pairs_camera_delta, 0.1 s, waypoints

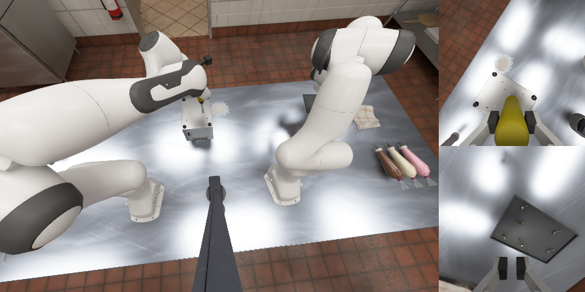R 633 -272 1004, 0 39 92, -50 -80 34, 11. L -85 -257 698, 37 9 92, 59 74 -31, 32. Camera 889, 0 -39 -92

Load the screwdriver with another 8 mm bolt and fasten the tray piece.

R: position x=+4 y=+11 z=+3 rotation rx=+0.1 ry=+3.7 rz=+8.6 | L: position x=+0 y=+1 z=+3 rotation rx=-0.3 ry=-0.2 rz=+0.1 grip=-32
